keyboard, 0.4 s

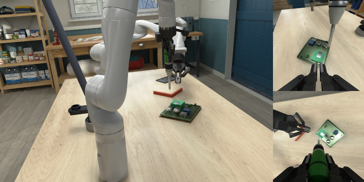R 135 219 1037, 4 98 21, 16 20 -97, 37. L 198 372 1152, -14 67 -73, -98 0 19, 6. Camera 1265, -2 34 94, 100 7 0

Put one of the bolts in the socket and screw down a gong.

R> a5 f38 s21 k10 j2 x9 L> d17 f32 s78 i7 l1 z2
